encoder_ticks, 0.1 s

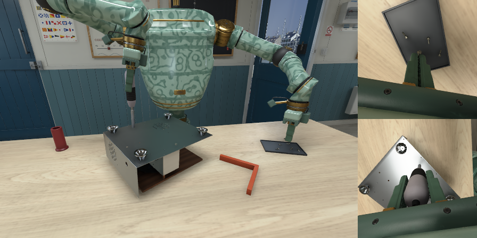R joints 115 41 -113 121 -118 105 -48, 396 -208 270, -1 -22 -98, -100 -2 2, 31. L joints 52 60 -67 89 94 -87 91, 449 395 54, 0 0 -100, -61 79 0, 2. Torso joints 354. Base. Camera 980 -120 364, -93 13 -35, 14 99 -1
3360,2511,767,3423,706,3245,1506,31,2636,2730,1281,3061,3120,1061,3081,2,354,0,0,2048

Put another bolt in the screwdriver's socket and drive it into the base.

3358,2525,777,3440,698,3232,1522,21,2635,2731,1281,3062,3120,1062,3081,0,355,0,0,2048
